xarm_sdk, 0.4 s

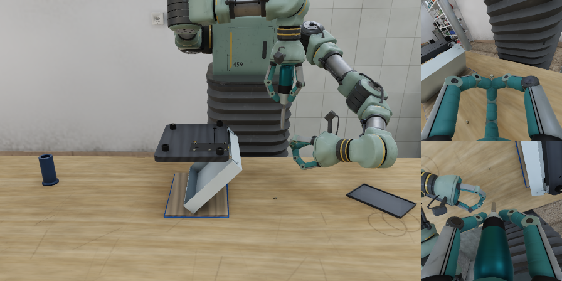R 459 77 267, 1 2 -100, -80 -59 -2, 23, tips 0 -17 146, 21 10 146, -14 10 146. L 467 107 115, -68 -68 -25, -73 65 22, 0, tips 0 8 132, 7 -4 131, -6 -4 131. Base. Camera 1416 -90 515, -93 -4 -37, -4 100 -1
right.set_servo_cartesian([459.2, 77.4, 266.7, -179.0, 0.5, -53.6])
right.set_gripper_position(135)
right.move_thumb(0.0, -17.2, 146.2)
right.move_index(21.0, 10.3, 146.2)
right.move_middle(-14.4, 9.7, 146.3)
left.set_servo_cartesian([466.6, 106.8, 114.6, 139.3, -70.4, -92.6])
left.set_gripper_position(0)
left.move_thumb(0.0, 8.0, 131.5)
left.move_index(7.0, -4.3, 131.4)
left.move_middle(-6.3, -4.0, 130.9)
base.move(0.0, 0.0, 0.0)

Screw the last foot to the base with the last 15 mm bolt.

right.set_servo_cartesian([454.8, 82.4, 250.7, -179.1, 0.5, -53.2])
right.set_gripper_position(48)
right.move_thumb(2.0, 8.8, 130.2)
right.move_index(-11.9, -7.7, 123.2)
right.move_middle(15.6, -7.3, 121.3)
left.set_servo_cartesian([458.2, 81.8, 123.2, 100.2, -62.7, -53.8])
left.move_thumb(0.0, 6.7, 131.0)
left.move_index(4.6, -2.5, 128.8)
left.move_middle(-4.3, -2.7, 129.4)
base.move(0.0, -0.1, 0.0)
